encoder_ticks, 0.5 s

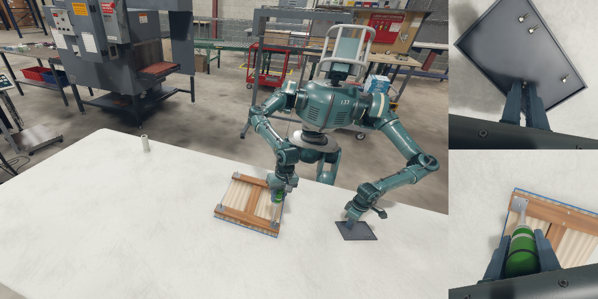R joints 89 19 -92 57 90 -88 8, 601 -143 944, 1 0 -100, 50 -87 0, 31. L joints 61 39 -82 90 67 -79 112, 469 192 775, 0 0 -100, 87 -49 0, 8. Torso joints 391. Base. Camera 1263 -159 1595, -78 -26 -56, -34 94 4
3065,2263,1004,2693,3074,1052,2140,31,2740,2496,1116,3076,2813,1145,3324,8,391,0,0,2048

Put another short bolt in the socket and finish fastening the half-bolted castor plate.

3060,2262,1003,2691,3071,1056,2139,0,2739,2495,1115,3074,2813,1146,3323,0,391,0,0,2048
